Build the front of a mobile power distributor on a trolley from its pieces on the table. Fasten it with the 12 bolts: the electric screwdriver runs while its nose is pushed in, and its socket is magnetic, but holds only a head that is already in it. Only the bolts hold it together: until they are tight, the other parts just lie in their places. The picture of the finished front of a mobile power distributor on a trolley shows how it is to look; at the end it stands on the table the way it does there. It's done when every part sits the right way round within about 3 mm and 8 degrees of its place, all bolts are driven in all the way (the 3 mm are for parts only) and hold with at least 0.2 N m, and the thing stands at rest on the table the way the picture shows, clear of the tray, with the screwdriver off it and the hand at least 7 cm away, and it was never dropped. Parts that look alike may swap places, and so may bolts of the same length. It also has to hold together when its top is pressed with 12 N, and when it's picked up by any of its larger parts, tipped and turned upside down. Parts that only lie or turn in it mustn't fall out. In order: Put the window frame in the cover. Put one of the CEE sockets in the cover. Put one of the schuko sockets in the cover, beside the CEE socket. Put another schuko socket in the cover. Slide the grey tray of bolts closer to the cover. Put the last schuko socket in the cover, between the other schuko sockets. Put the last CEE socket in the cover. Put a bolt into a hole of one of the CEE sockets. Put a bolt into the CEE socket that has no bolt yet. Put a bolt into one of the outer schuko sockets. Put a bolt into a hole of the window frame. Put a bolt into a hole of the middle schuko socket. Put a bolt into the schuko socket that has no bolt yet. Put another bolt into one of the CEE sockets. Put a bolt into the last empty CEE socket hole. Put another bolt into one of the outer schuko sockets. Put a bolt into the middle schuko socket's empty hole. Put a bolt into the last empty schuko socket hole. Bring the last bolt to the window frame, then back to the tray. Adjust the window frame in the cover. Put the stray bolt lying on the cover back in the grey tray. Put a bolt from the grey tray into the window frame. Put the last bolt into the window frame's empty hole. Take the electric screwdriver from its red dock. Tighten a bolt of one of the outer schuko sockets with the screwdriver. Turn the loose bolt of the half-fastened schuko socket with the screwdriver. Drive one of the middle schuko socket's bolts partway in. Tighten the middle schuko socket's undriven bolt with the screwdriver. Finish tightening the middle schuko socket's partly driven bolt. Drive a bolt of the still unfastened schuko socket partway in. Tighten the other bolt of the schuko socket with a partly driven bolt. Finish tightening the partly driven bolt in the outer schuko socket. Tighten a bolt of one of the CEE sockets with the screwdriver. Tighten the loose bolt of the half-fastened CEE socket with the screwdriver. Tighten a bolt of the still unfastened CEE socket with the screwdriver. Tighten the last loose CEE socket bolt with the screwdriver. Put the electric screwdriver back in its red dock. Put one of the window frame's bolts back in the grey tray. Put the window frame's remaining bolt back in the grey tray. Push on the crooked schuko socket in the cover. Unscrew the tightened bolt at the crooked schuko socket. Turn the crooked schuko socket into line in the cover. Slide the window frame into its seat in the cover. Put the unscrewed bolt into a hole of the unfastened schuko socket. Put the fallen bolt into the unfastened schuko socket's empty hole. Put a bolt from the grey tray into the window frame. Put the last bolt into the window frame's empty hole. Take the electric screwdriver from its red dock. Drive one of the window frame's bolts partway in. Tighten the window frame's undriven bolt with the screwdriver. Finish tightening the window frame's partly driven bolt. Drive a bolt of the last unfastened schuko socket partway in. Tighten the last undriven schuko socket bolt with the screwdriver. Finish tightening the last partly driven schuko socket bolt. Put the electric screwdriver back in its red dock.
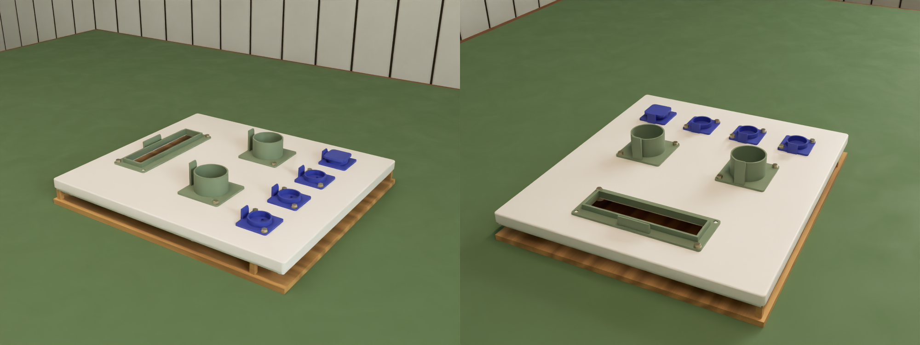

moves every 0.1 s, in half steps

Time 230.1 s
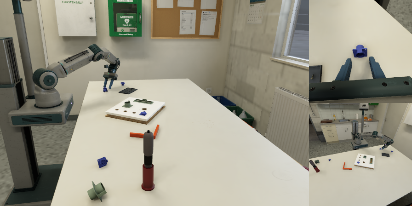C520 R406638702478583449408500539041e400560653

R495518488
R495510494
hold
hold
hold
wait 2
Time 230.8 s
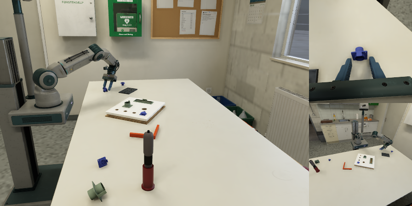C520 R405641701478583449408500539041e401559652

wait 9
R501500499
hold
hold
hold
R500500500501500499460
hold
R500498500500500500500
hold
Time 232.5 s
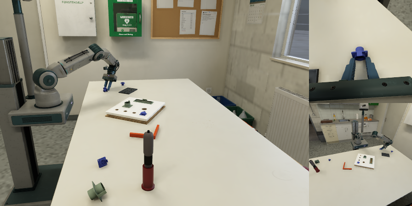C520 R405641701479584450408500539024e401559652

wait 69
R500498500
R500494500
R500484497501502499500
R502474490501506499500
R505468479506516497500
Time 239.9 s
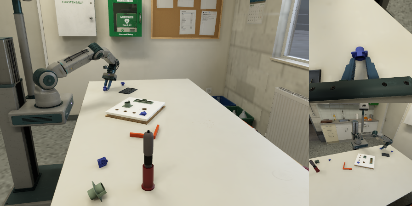C520 R405639700479584450408501540024e401556650

R509464462509530495500
R516462444513544491500
R523464427518558487500
R527470418519566482500
R530474415518570481500
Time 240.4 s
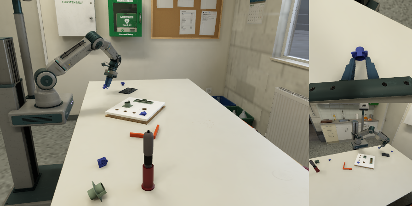C520 R409630687471591469429502570024e406534627

R532478414515570478500
R535482411511570476500e453412410
R538482408509570475500
R541486405505570473500
R541488405500570473500
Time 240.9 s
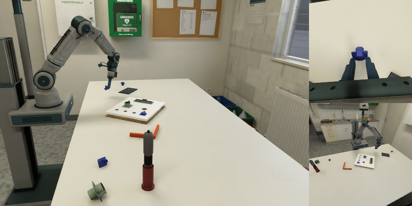C520 R418625665481598497485500599024e394513604

R539488407497570473500
R538490408494570473500
R539492407491570473500
R541494405488570475500
R539492404485570478500
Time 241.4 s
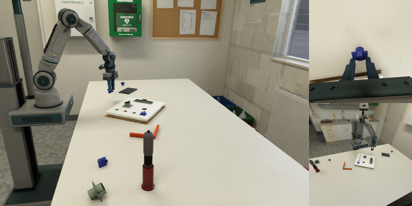C520 R429623638506600496553500585024e379503598

R535494399481572479500
R531494398478572482500
R532496397475570485500
R531496395474570489500
R531498395472570490500
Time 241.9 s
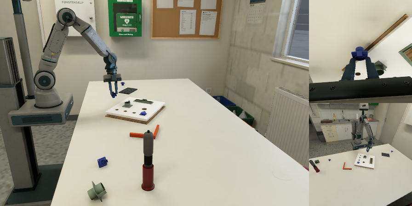C520 R438622612510595471593501536024e377503599

R530502396470570495500
R528508398470570497500
R525512403473566500500
R520516419477558502500
R515518437483546502500
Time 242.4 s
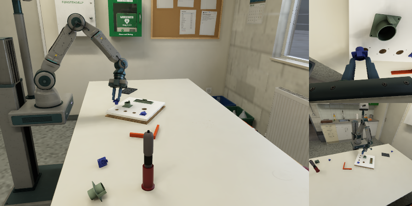C520 R445624587487585450597500477024e391511602

R510518458487530501500
R505514476493516501500
R502510490
hold
R499500499500500500500
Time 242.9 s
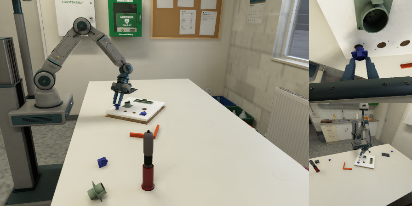C520 R446627580479582447593500462024e397515603

hold
R500500500
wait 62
R499504499499500501500
R497506500
R497508500499500501500
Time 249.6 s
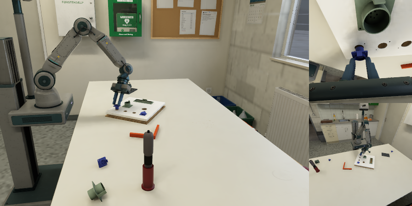C520 R446628580478582446593500462024e398516603

R499508499
R499508499
R500506500
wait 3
R499500499
hold
hold
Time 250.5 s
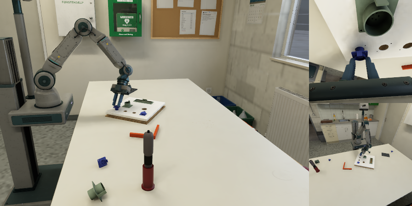C520 R445630580478581446593500462024e399516604

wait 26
R500502500
R500506500
R500512500
R500516500
R500518500
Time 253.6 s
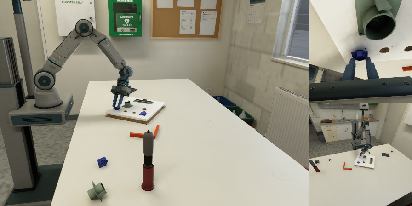C520 R445632580478581446593500462024e400517604

R500514500
R500508500
R500504500
R500504500
R500502500
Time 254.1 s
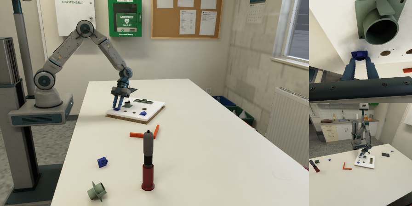C520 R446634580478581446593500462024e401519605

hold
hold
hold
hold
hold
hold
hold
hold
hold
hold
hold
hold
hold
hold
hold
hold
hold
hold
hold
hold
hold
hold
hold
hold
hold
hold
hold
hold
hold
hold
R500502500501498501514
R500502500501498501513
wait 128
R500498500
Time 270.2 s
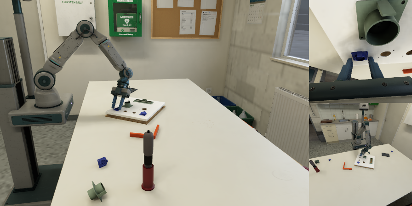C520 R446634580478582446593501463037e401519605

R500494500
R499486501
R498478504
R498472518501494499500
R497468535501486499515
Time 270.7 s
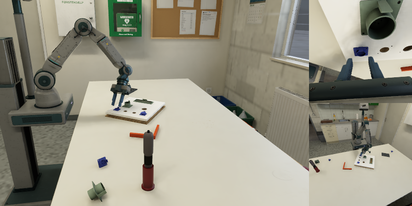C520 R445630582479582446593500464037e399516604

R496468558501476499500
R497470579503468500500
R496476593504464499500
R493480602504460499500
R492482606504458499500
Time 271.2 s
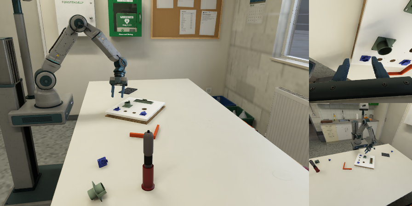C520 R444623605498584445600500496052e389511609

R490484610506458500500
R491486609504458502500
R493486607504458502500e476498530
R493490607504458502500
R493496610506458500500
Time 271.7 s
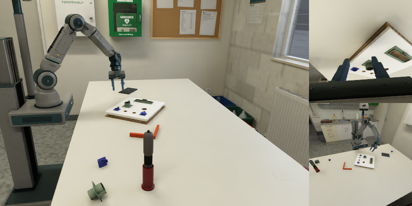C520 R441619633517586451594500534052e383510616

R491500611507458502500
R491498614506458503500
R488496614506458503500
R490496613504458502500
R491496611504458502500
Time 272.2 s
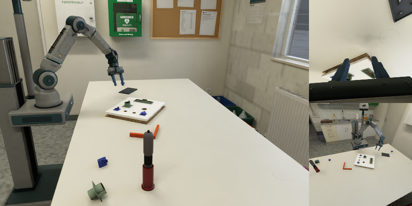C520 R439619660530588463577500563052e381513624

R493494613504456504500
R491496611504456504500
R491496609504458504500
R491500609503458503500
R493502610503458503500
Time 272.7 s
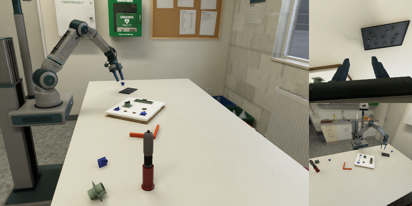C520 R437618688538590479548501588052e383519633

R490506613504458504500
R489506611504458504500
R487508610503456503500
R487510610501456504500
R486512611501458504500
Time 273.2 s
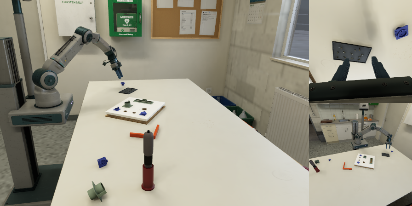C520 R433620720539592496508501600052e386530643

R484512613503458506500
R484514607501460504500
R492520597501462504500
R497524579503468503500
R499524558501476501500
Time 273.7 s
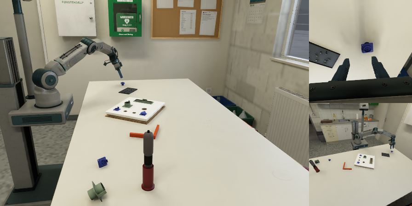C520 R431625744534594509475500597052e388548656

R501520534500486500500
R501518518
R503510506501498501500
hold
hold
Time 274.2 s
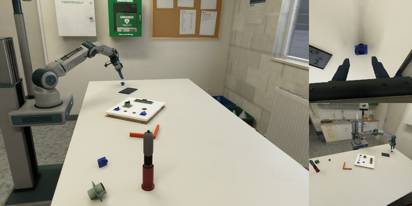C520 R431628748533594511471500596052e388555659

hold
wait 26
R503502500500500500496
R504510502
R508522503
R511534506
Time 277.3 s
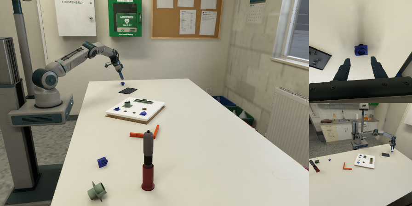C520 R432630748533594511471500596048e388557660

R514538506500500497500
R513536505
R508526503
R506516500
R503506500
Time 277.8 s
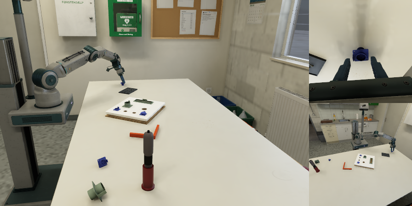C520 R434637749534593510471500596048e389563662

hold
hold
hold
R499500499
hold
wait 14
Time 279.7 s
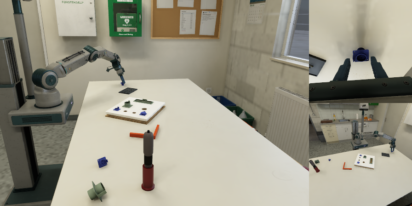C520 R435638749534593511471500596048e389563662

R500500500500500500460
R500500500500500500460
R500500500501500501490
R500500500500500500490
R500500500500500500490
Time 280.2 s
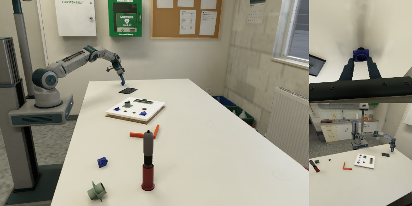C520 R435638749534593511471499596030e389563662

hold
hold
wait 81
R500496500
R501490499
R503482494500502500500
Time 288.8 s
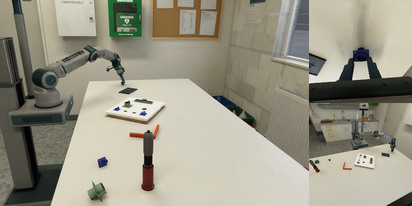C520 R435637749534593511471500596030e389563662

R506474486500508500500
R514468471500518500500
R522468450500530500500
R533470426500542500500
R542474410499552501500
